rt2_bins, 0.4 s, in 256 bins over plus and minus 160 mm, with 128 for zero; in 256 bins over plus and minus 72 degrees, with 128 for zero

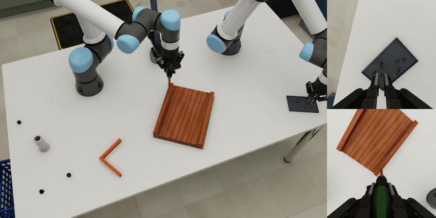R 280 -44 228, -1 0 -100, 0 -100 0, 28. L 592 598 73, 0 0 -100, -94 -34 0, 10. Camera 1102 -386 1228, -52 19 -83, 35 94 0

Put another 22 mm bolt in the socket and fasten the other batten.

0 128 128 123 128 128 128 255 128 128 128 128 128 128 225
